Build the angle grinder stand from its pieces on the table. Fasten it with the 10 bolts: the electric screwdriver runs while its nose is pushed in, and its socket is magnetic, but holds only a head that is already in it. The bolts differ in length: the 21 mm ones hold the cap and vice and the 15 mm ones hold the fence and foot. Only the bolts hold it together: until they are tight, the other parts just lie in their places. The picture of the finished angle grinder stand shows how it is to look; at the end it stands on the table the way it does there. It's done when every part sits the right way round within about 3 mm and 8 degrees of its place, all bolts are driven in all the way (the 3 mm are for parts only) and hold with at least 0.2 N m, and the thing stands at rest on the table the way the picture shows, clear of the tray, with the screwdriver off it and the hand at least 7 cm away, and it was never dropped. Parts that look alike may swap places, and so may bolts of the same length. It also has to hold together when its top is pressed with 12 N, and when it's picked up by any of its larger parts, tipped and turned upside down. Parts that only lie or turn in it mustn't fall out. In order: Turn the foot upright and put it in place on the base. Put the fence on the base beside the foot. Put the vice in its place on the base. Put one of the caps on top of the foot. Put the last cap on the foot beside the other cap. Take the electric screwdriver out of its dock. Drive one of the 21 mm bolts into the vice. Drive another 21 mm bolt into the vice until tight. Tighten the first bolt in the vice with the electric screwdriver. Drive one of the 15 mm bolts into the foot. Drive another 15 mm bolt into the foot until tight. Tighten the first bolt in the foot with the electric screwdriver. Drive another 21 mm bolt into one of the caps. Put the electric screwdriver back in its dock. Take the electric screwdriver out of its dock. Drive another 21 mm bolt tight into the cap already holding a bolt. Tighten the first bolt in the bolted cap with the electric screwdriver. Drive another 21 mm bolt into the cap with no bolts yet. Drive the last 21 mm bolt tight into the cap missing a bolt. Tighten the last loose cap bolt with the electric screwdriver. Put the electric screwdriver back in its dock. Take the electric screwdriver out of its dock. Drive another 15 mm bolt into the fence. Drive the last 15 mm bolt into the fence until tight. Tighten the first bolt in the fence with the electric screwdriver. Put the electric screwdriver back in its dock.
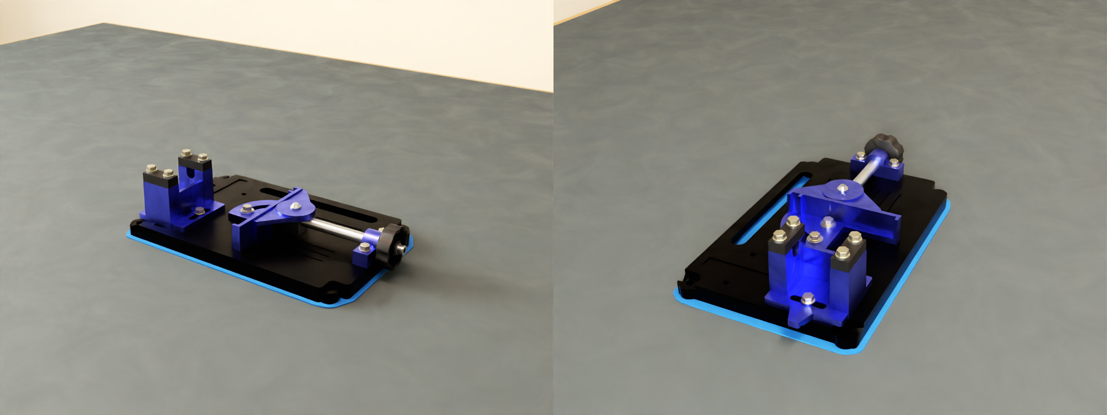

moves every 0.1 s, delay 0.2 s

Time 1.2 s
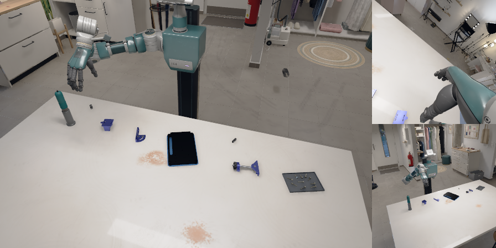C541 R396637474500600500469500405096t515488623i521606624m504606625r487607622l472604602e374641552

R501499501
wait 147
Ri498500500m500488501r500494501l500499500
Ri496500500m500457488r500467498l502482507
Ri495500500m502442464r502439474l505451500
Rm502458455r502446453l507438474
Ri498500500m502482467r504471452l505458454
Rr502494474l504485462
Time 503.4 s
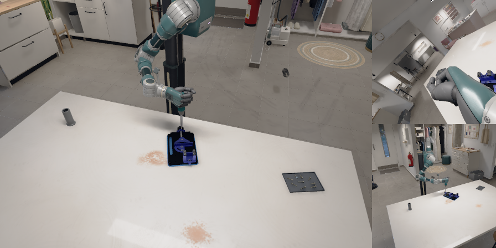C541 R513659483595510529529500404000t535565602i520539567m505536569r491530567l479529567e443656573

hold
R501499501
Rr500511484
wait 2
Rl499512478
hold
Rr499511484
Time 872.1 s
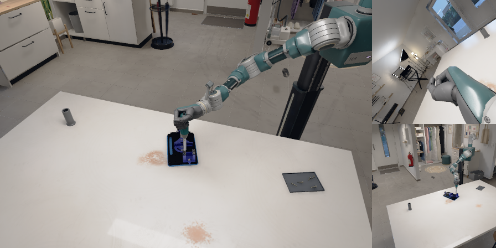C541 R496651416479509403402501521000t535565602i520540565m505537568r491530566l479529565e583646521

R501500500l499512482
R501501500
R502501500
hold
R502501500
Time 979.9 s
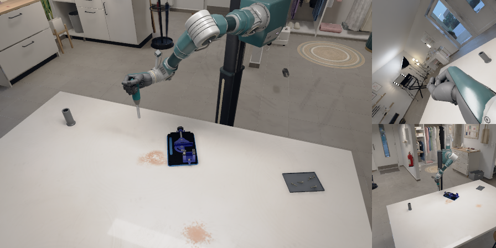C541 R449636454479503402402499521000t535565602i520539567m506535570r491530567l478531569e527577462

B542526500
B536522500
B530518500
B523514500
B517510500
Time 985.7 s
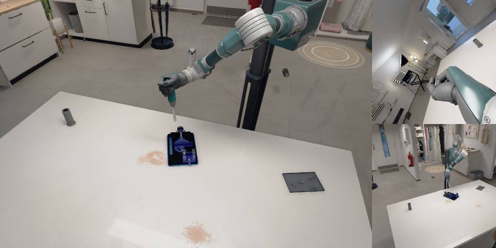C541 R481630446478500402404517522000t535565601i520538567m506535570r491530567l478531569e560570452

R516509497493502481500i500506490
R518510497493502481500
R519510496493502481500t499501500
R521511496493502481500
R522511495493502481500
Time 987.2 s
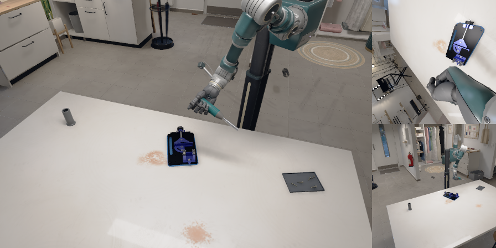C541 R511648439458491410462592508000t535565602i520538567m506535570r491530567l478531569e563554458

R532513492493505481500
R534514493493505481500
R535513493493505481500
R536513493493505481500
R537512493494505481500
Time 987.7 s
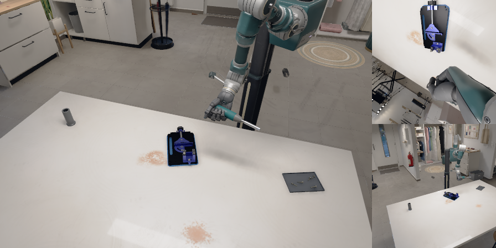C541 R529656434447495415496600497000t535565602i520539567m506535570r491530567l478531569e559553462

R538512493494506481500
R538511492493506481500
R537512490493506481500t499502498
R537512490494506481500
R537512490494506481500
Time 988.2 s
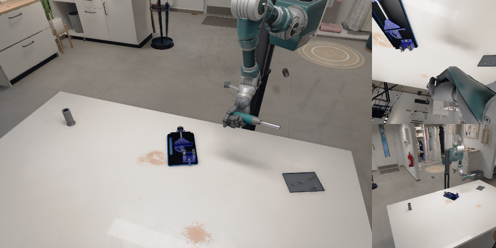C541 R547663430438503422526595483000t535565602i520539567m506535570r491530567l478531569e553558464

R538511490494506481500i500506491
R539510490494506481500
R540509491494507481500t499502500
R540509491494507481500m499509487
R539510491494507481500
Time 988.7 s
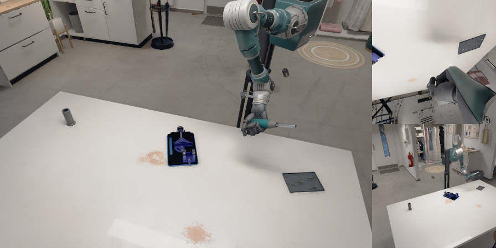C541 R565669425432516428552580470000t535566601i520539567m506535570r491530567l478531569e549569463

R538510491494507481500
R539510492494507481500
R539509491495507481500
R540509491495507481500
R540508490495507481500
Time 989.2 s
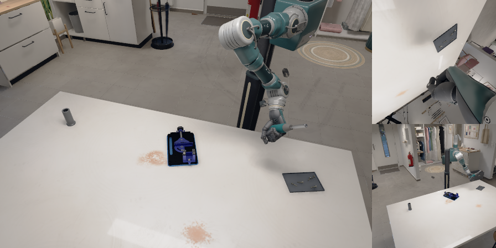C541 R585675420431532435569557455000t535565602i520539567m505535570r491530567l478531569e547585460

R541509490495507481500
R540509490495507482500t499502498
R539509491495508482500
R538508492496508481500i499506491
R538508491496508481500
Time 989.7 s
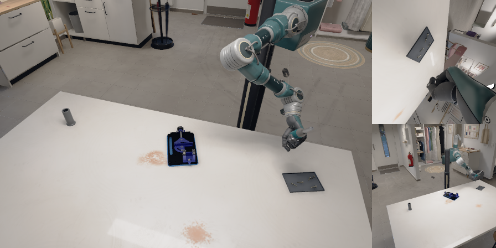C541 R605681414436548441576529441000t535566602i520539567m505535570r491530567l478531569e551603457

R538507490496507481500
R539506490496507482500
R538505490496508482500t498501499
R538505490496508482500
R537506491497508481500
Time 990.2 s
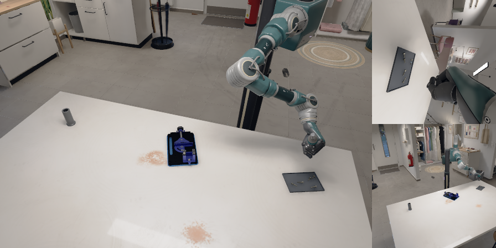C541 R625686409446564446571501430000t535566601i520539567m505535570r491530567l478531569e559620455

R537507491497508481500
R536507491497508482500t499501500r498513483
R536507490497508482500
R536507491498508482500i500506490e525523501
R535507492498508482500
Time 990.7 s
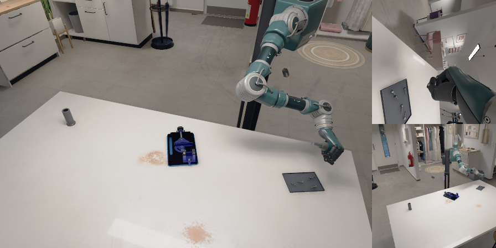C541 R644691403461577449556476421000t535565601i520539567m505535570r491530567l478531569e571635455

R535507492498508482500
R533508492499508482500
R532508492499508482500m500509488
R530507493499508482500
R529508494499508482500
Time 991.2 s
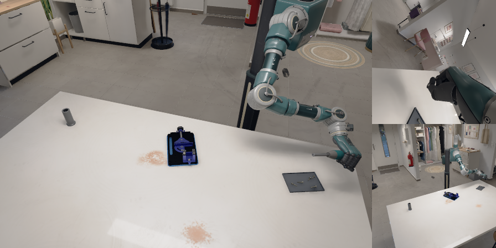C541 R662696398480585452534460415000t535565602i520539567m505535570r491530567l478531569e584647457

R527507493499508482500r499513483e524514506
R525508494500508482500
R524508494500508482500
R521510495501508482500
R517509497501507484500
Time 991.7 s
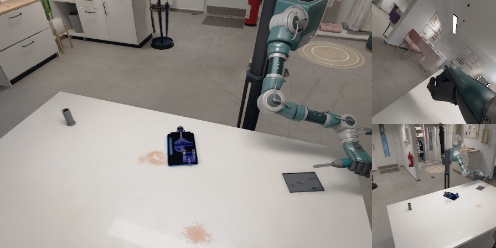C541 R677701394502588453506453412000t535565602i520539567m506535570r491530567l478531569e596655461

R511508499501507487500
R506509501500505490500
R503511501500503494500
R500513501
R500511501m499508487e505501500
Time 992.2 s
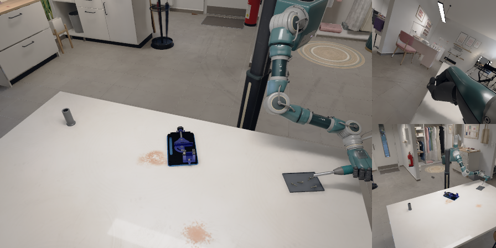C541 R684706392519586453485455412000t535565602i520539567m506535570r491530567l478531569e602659466

R500506502
hold
R500498502t500501499
Ri501506491
hold
hold
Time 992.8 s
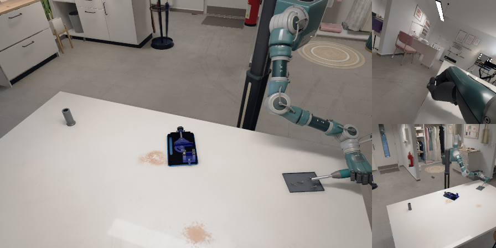C541 R684710392519586453484455412000t535565602i520539567m506535570r491529567l478531569e603660466

hold
Ri500506491
hold
hold
Rr498513484
Rt499501500i499506491m500509487
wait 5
Rt498502500
hold
hold
hold
Rt499502498
hold
Rr499513484
hold
hold
Rt499501498
hold
Ri500506490
Rm499508487
Rt499501500
hold
hold
hold
Rt499501500
hold
hold
hold
R499499501r498513484
R497500501
R495501500
R494500500
R494500500m500508487
R494499501
R494499501500501501500
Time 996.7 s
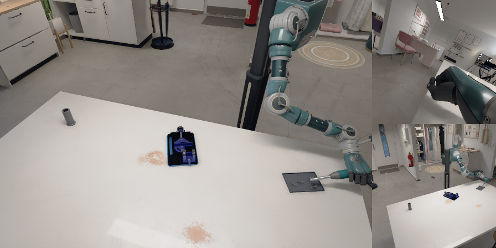C541 R683711392519586453484455412000t535565602i520539567m505535570r491529567l478531569e602660466

R494498500
R495498500t499502499
R496498500
hold
R500501502r499513484
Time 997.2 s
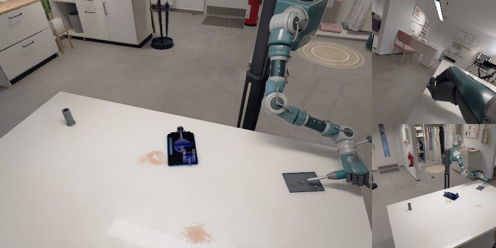C541 R680711391519586452483455412000t535565602i520539567m506535570r491529567l478531569e600659466

R501502502
R500503501
R500501501
R500500501
R500500502
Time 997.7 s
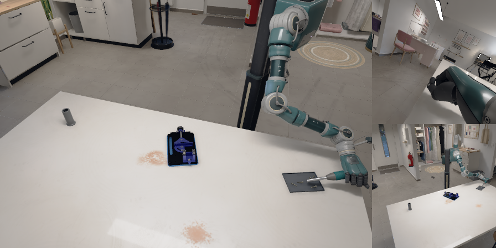C541 R679713391519586452483455412000t535565602i520539567m506535570r491530567l478531569e600660466

R500501501
R500501501
R500501502
hold
R500501502
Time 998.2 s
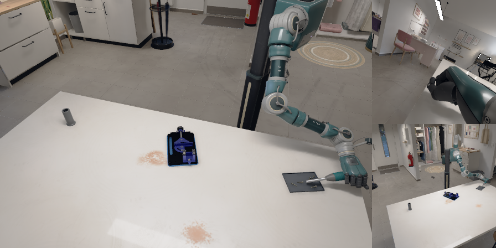C541 R680714391519586452483455412000t535565602i520539567m506535570r491530567l478531569e601660467

R500501501
R500502501
R500501502
R500501502
hold
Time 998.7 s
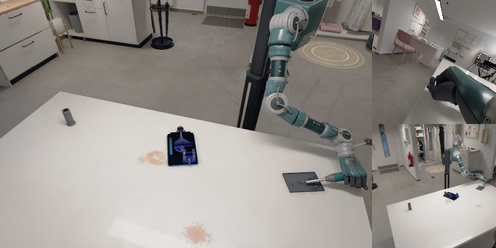C541 R680716391519586452483455412000t535565602i520539567m506535570r491530567l478531569e601660467

R499500501
R499501501
R500501501l501508476
R500498501m499508487l501508477
hold
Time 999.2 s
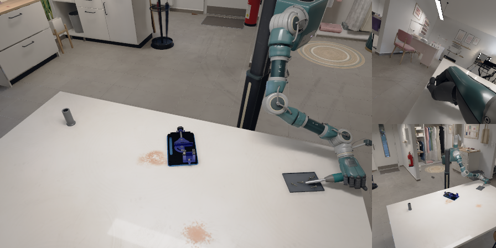C541 R679717391518586452484455412000t535565602i520539567m506535570r491530567l478531569e601661467

Rt498501498l501508476
R500498502l501508477
Rr498513485
hold
Rt499501500
Rl501508476
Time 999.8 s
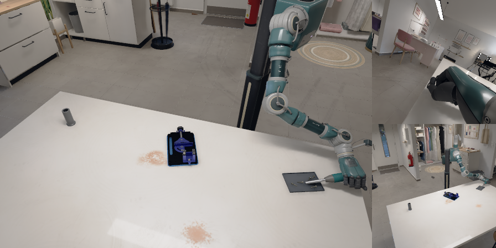C541 R679716391519586452483455412000t534565602i520539567m505535570r491530567l478530568e601661467

Rl501508477
Rt499501500
hold
hold
Rl501508476
hold
Rr499513484
hold
Rt500502500
hold
Rl502509477
hold
Rm500508487
Rt499502498
hold
Rr498513484l501508476
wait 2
R500496501
R500494502503499501500
R500494505509497501500
R501495508515495500500t498501499
R501497509517494500500
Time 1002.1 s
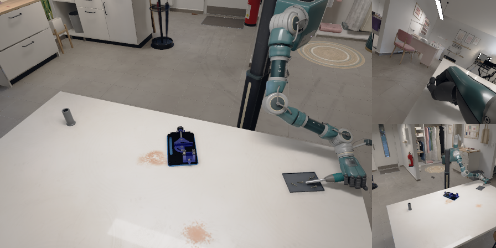C541 R680715392519587455484457411000t535566602i520539567m506535570r491530567l478530568e600660467

R501497509518494500500
R501499509518494500500
R502499510518493500500
R501499510517493501500t499501499
R501498510517494501500
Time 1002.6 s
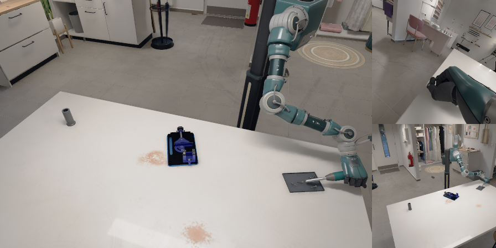C541 R680716397523596484493485401000t535565602i520539567m506535570r491530567l478530568e595655462

R500498510517494500500e498488488
R500498510518494500500r499513484l501509477
R499498509517494500500
R500496508517494500500
R499496508517494500500
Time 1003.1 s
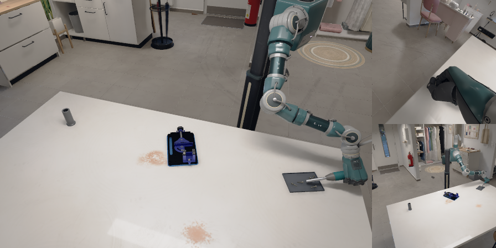C541 R681716402524596516504515401000t535565601i520539567m506535570r491530567l478530568e595650457

R499495508517493501500
R499496510517493501500m499508487
R500495509517494500500
R499495509517494500500
R499495508515495500500t500501500
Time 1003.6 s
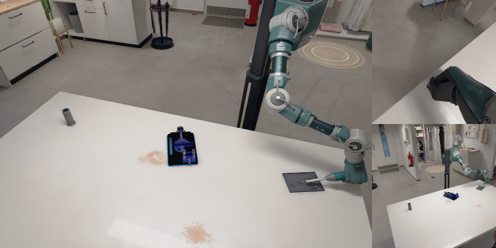C541 R680715407522586546515543411000t535565601i520539567m505535570r491529567l478530568e598647454

hold
R499498503503499501500
R499498501
R500498501499500501500r498513484
hold
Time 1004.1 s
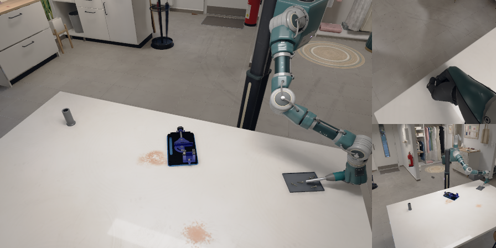C541 R680713410520577561520558421000t535565602i520539567m505535570r491529567l478530568e601646453

hold
hold
Rt499502499
R499498501499500501500m500508487l500508477
hold
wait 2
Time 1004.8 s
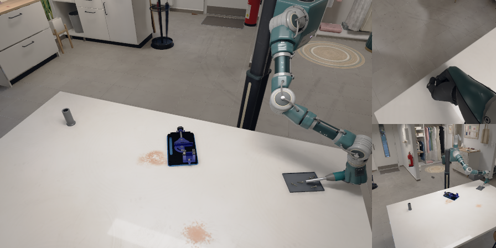C541 R680713410520577561520557421000t535565602i520539567m505535570r491529567l478530568e601647453

hold
Rl501509477
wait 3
Rt498501499
Rr499513484
hold
R500499501
hold
R501500501
R501500501
R500501501
R499501501
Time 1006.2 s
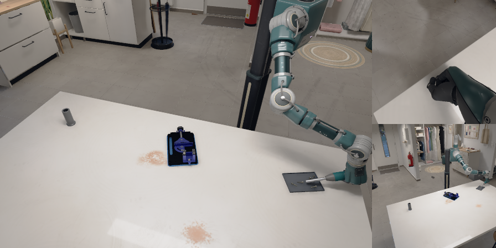C541 R680714410520577561520557421000t535565602i520539567m506535570r491529567l478530568e602647453

R499501501l501509477
R500501501
hold
R501500502
R500501502t499502500
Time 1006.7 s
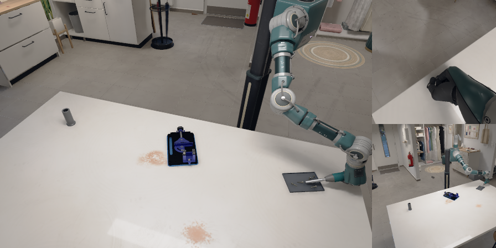C541 R680715410520577561520557421000t535565602i520539567m506535570r491529567l478530568e602647453

R500501502
R500501501
R500501501
R499502501t499502498
R500498501
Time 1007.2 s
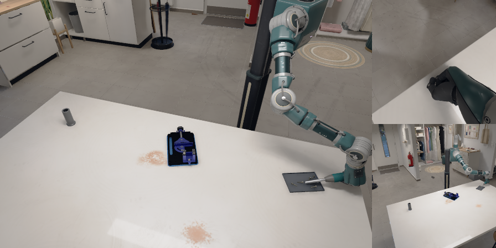C541 R680716410519577560520557420000t535565603i520539567m506535570r491529567l478530568e603647453

hold
Rr498513485
R499498501
hold
hold
